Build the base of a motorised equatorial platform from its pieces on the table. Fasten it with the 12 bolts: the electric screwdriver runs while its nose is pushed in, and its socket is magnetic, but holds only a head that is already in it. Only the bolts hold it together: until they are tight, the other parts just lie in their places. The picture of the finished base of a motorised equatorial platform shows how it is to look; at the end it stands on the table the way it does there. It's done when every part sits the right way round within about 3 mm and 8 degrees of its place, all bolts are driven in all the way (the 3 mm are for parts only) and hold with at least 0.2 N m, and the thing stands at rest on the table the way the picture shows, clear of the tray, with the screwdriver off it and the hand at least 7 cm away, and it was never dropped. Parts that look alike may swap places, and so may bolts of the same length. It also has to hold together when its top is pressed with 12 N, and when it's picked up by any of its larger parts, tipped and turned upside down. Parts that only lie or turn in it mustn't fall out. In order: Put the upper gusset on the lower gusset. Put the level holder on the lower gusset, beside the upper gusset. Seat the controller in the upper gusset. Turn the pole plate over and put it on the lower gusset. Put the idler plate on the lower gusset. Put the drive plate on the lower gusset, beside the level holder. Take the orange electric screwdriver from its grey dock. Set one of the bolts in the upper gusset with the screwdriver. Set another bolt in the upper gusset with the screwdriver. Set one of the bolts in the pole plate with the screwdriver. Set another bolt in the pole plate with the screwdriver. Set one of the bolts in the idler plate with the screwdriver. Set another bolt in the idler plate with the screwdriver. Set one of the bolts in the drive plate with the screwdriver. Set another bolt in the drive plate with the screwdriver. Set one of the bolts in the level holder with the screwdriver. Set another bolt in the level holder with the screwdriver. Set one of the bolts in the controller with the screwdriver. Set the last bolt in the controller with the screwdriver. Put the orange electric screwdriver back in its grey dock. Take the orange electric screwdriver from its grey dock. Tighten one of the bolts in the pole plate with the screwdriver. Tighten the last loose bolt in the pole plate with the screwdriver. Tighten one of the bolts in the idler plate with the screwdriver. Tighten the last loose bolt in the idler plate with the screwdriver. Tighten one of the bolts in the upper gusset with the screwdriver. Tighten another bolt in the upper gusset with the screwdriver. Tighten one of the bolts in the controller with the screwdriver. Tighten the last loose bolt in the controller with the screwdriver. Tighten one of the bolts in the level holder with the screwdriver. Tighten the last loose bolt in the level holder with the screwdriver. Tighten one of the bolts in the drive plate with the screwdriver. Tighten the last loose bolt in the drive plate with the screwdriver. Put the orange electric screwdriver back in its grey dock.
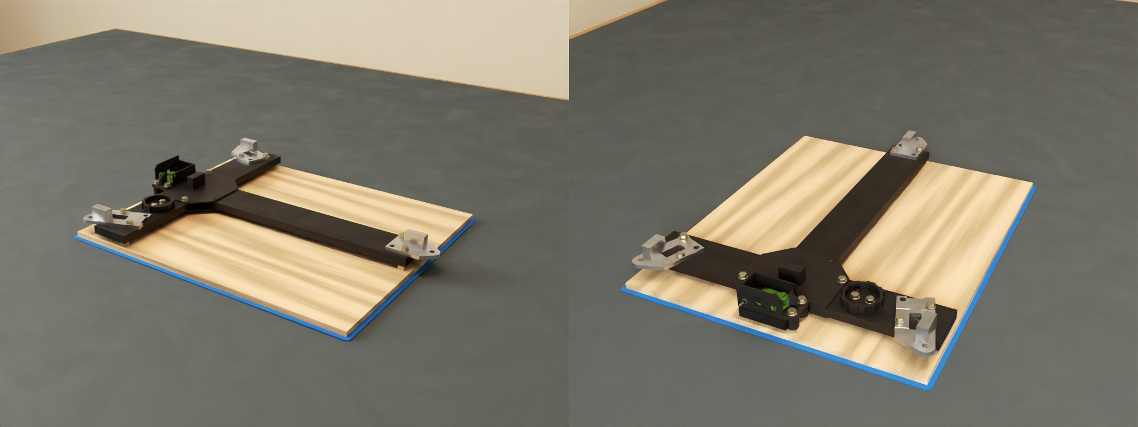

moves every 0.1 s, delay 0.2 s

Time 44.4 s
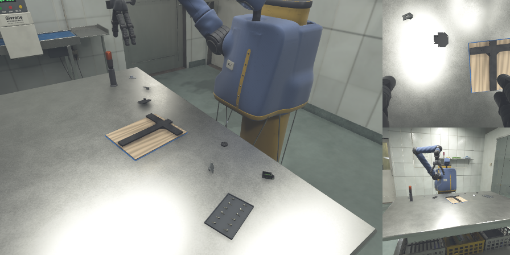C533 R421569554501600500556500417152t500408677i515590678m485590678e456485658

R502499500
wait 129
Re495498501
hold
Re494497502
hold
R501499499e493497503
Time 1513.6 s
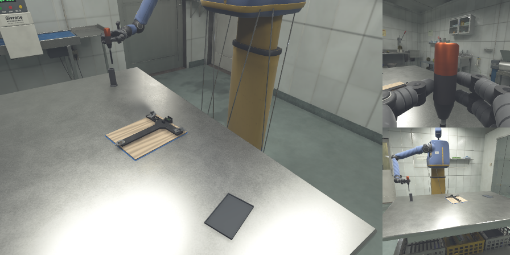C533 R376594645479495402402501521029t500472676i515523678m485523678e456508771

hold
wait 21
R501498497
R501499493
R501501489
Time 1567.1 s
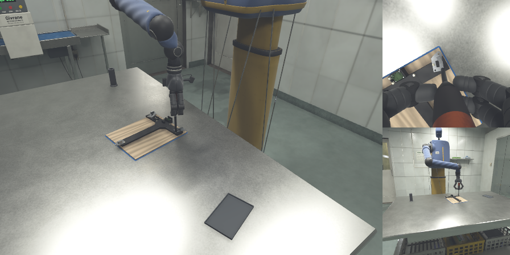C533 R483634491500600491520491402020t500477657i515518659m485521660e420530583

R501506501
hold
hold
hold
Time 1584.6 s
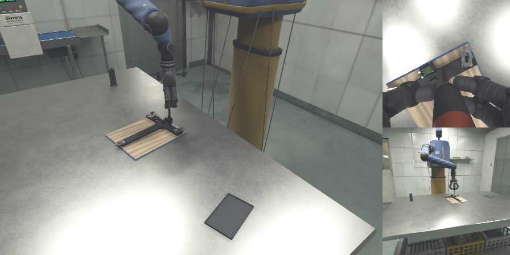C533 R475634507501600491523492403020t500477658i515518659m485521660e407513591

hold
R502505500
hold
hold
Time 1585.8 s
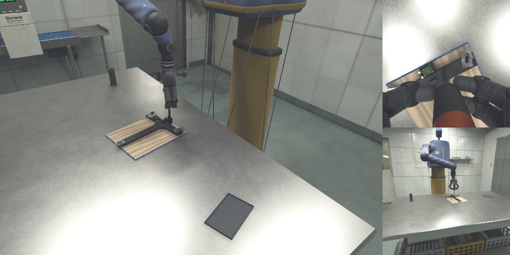C533 R475634508501600491524491403020t500477658i515518659m485521660e407514591

R502505500500500500500
hold
hold
hold
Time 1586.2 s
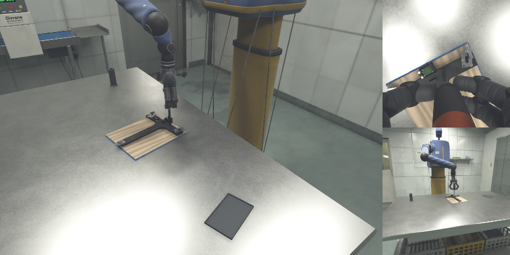C533 R475634507501600491523492403020t500477658i515518659m485521660e407514591

R501506501
hold
hold
Re504527514
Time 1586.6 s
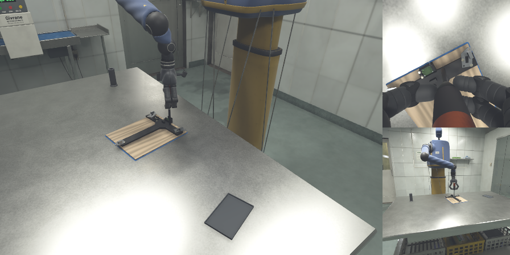C533 R475634507500600491523492403020t500477657i515518659m485521660e407514591

hold
R501504501
R502500501
R502496501
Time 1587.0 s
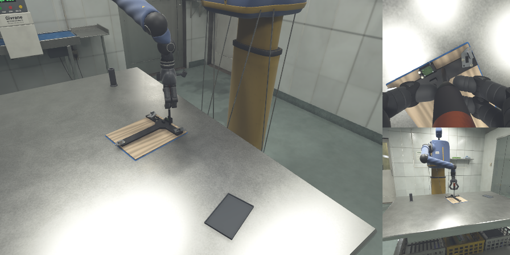C533 R475634508501600491523491403020t500477658i515518659m485521660e408519594

R502491500e497492499
R502489500e496483494
R502488500e496479492
R500490501e496483496
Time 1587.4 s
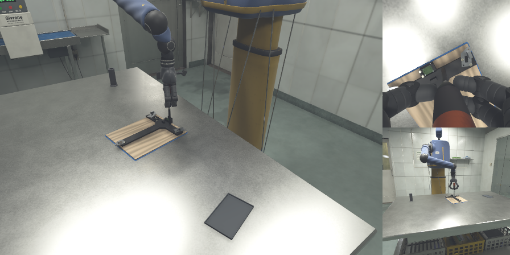C533 R475632508501600491523491403020t500477658i515518660m485521660e408518594

R495491503
R489492505
R482492508
R477494511
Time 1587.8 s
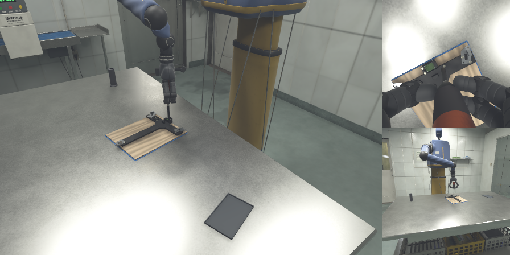C533 R473628509501600491523491403020t500477658i515518660m485521660e405510593

R475498512e487493522
R477501511
R483503508
R490505505
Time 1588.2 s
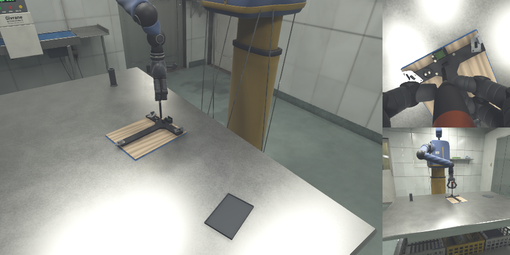C533 R463627513501600491523491403020t500477658i515518660m485521660e401508600

R497504502
R500502501
hold
hold
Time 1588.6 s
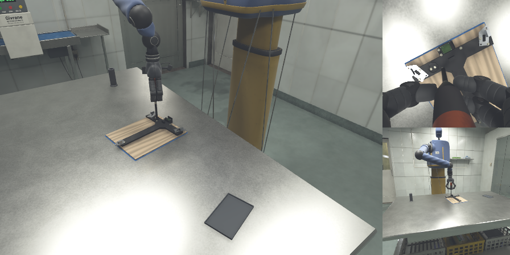C533 R459630515501600491523491403020t500477658i515518660m485521660e399509605

hold
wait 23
R502500500
R501503499
R501505499
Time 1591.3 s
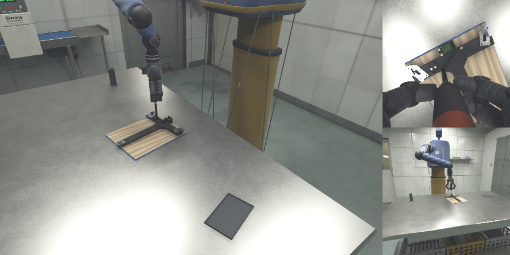C533 R459630515501600491523491403020t500477658i515518660m485521660e399509605

R501505499
R501505500
R501505500
R502504500
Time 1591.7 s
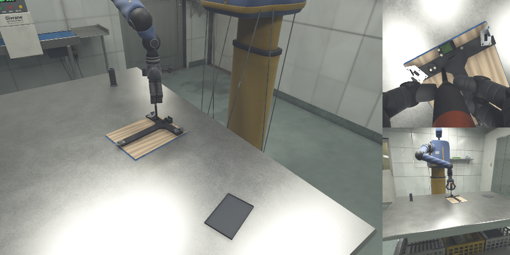C533 R459632515501600491523491403020t500477658i515518660m485521660e399510605

R502504500
hold
R502504500
R502505500500500499500
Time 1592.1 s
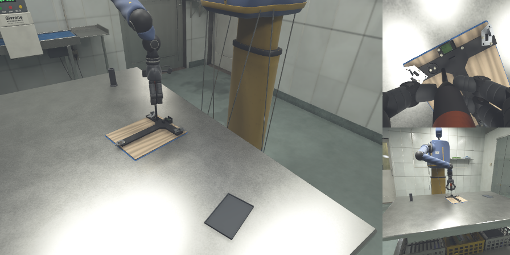C533 R459633515500600491523492403020t500477658i515518660m485521660e400511605

hold
hold
R502505501
hold
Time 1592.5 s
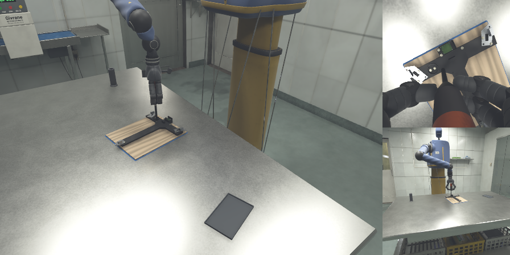C533 R459633515501600492523492403020t500477658i515518660m485521660e400511605

R502505500
hold
hold
R502505501
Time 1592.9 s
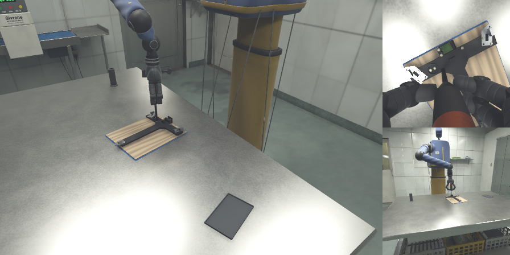C533 R459634515501600492523492403020t500477658i515518660m485521660e400511605

R502504501
hold
R502505500
hold
